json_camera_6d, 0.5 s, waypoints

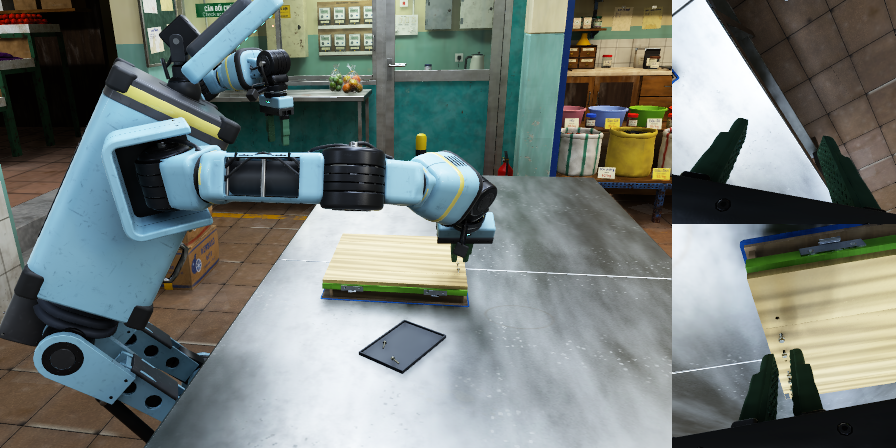R 269 68 1194, 7 62 78, -100 0 9, 13. L -164 -241 1561, 2 94 34, -59 -26 77, 66. Base. Camera 563, -3 -94 -34
{"right": {"position": [0.269, 0.068, 1.194], "rotation": [-0.053, 0.782, -0.621, -0.996, 0.002, 0.087], "gripper": 0.013}, "left": {"position": [-0.164, -0.241, 1.561], "rotation": [-0.810, 0.219, -0.544, -0.586, -0.263, 0.767], "gripper": 0.066}, "base": [0.000, 0.000, 0.000]}

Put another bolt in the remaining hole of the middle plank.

{"right": {"position": [0.269, 0.068, 1.194], "rotation": [-0.053, 0.782, -0.621, -0.996, 0.002, 0.087], "gripper": 0.013}, "left": {"position": [-0.164, -0.241, 1.561], "rotation": [-0.810, 0.219, -0.544, -0.586, -0.263, 0.767], "gripper": 0.066}, "base": [-0.003, 0.000, -0.037]}
